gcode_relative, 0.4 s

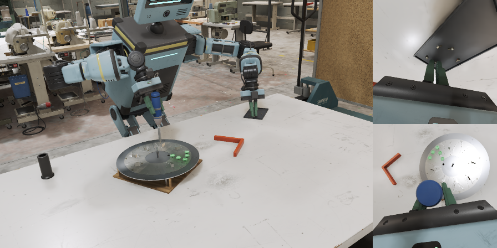R 497 -311 195, 50 0 -87, 0 -100 0, 34. L 547 246 18, 27 -19 -94, 60 80 1, 6. Base. Camera 1489 -1026 645, -69 60 -39, 67 74 -6

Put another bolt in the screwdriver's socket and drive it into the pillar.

T1 G91 G1 X-0.6 Y-1.8 Z0.1 A0.0 B0.0 C0.0 S0.0
T2 G91 G1 X0.0 Y0.0 Z0.0 A0.0 B0.0 C0.0 S6.7
